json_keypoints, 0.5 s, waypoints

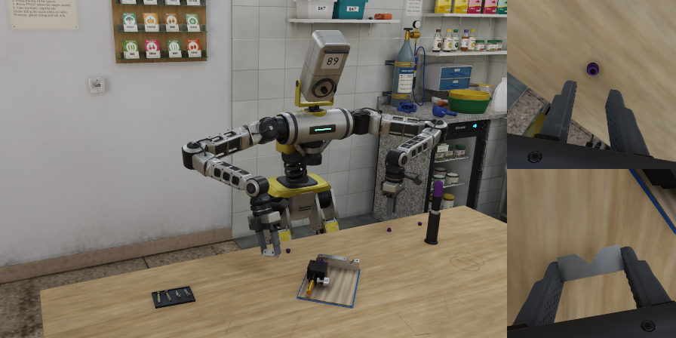R 418 -375 70, 33 9 -94, 91 25 34, 56. L 334 180 83, 0 0 -100, 50 -87 0, 30. Base. Camera 1655 -1025 779, -86 41 -30, 42 91 1
{"right": {"points": [378.3, -385.9, 183.1, 384.0, -384.7, 57.4, 452.5, -366.0, 83.5]}, "left": {"points": [334.2, 180.3, 203.3, 346.5, 158.6, 83.3, 321.4, 201.9, 83.3]}, "base": [0.0, 0.0, 0.000]}

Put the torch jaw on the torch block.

{"right": {"points": [412.2, -208.0, 188.5, 449.2, -262.4, 82.9, 499.1, -223.7, 100.8]}, "left": {"points": [334.3, 180.2, 203.5, 346.8, 158.2, 83.5, 321.4, 202.0, 83.5]}, "base": [0.0, -0.1, 0.000]}
